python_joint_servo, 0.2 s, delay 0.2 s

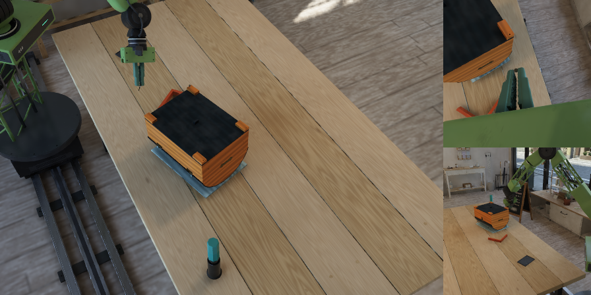R joints 11 37 105 -64 38 88, 859 -290 244, 18 -60 -78, -74 -60 29, 6. Torso joints 617. Base. Camera 1478 -1359 1368, -18 61 -77, 96 28 -1
arm.servo_j([0.192, 0.637, 1.834, -1.124, 0.657, 1.540])
arm.gripper.move(0.006)
torso.move(0.617)
base.move(0.000, 0.000, 0.000)

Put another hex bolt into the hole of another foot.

arm.servo_j([0.230, 0.666, 1.766, -1.137, 0.643, 1.755])
arm.gripper.move(0.000)
